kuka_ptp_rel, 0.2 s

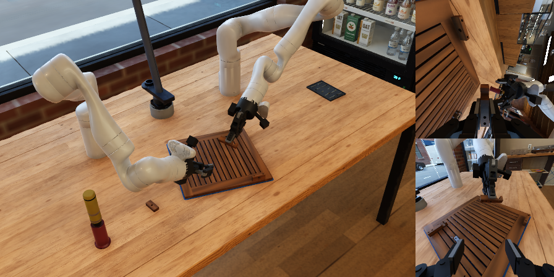R joints -26 58 -30 92 -31 66 -51, 479 -155 877, -29 81 -51, 95 30 -8, 67. L joints -24 66 -53 133 28 -33 -54, 450 1 885, 32 -85 -41, 35 -30 89, 12. Camera 1337 -752 1770, -64 47 -61, 62 79 -4

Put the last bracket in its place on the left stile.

R: PTP_REL {A1 0.88, A2 -4.57, A3 3.07, A4 3.03, A5 2.41, A6 -3.40, A7 -1.93}
R: GRIP(64.1)
L: PTP_REL {A1 6.91, A2 -6.67, A3 1.27, A4 -2.33, A5 -10.20, A6 4.30, A7 -3.92}
L: GRIP(0.0)
